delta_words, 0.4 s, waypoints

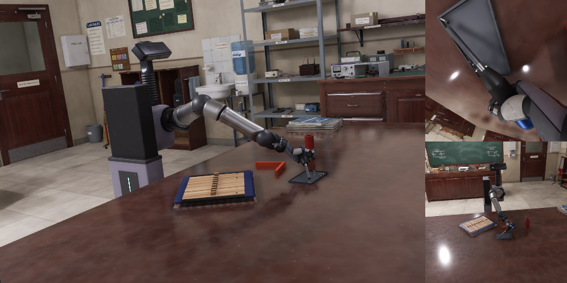R 351 450 1740, 97 -12 -20, 17 95 25, 0, tips 13 41 102, 18 48 103, 4 34 102, -10 46 101. Base. Camera 526, -2 20 98, 99 11 0

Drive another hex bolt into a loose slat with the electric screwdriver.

R up 6 away 7 tipaway 0t499510496i500493498m500500501r500500500 B500500500
